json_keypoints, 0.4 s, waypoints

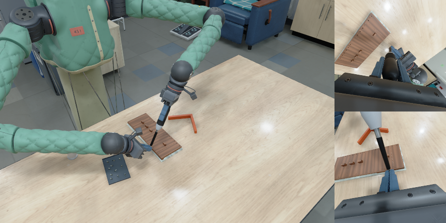R 760 -61 832, 0 75 -67, 100 0 0, 2. L 759 30 969, 0 -50 -87, 51 -74 43, 33. Base. Camera 1422 -450 1693, -61 46 -65, 62 78 -2
{"right": {"points": [760.8, -150.2, 911.8, 749.5, -60.7, 832.0, 771.1, -60.7, 831.9]}, "left": {"points": [758.8, 89.7, 1073.3, 772.8, 10.7, 980.2, 745.8, 49.8, 957.8]}, "base": [0.0, 0.0, 0.000]}

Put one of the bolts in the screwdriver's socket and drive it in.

{"right": {"points": [760.9, -150.3, 911.8, 750.4, -60.6, 832.1, 770.7, -60.6, 832.1]}, "left": {"points": [757.6, 90.6, 1071.3, 758.5, 22.1, 972.3, 759.1, 39.4, 962.3]}, "base": [0.0, -0.1, 0.000]}
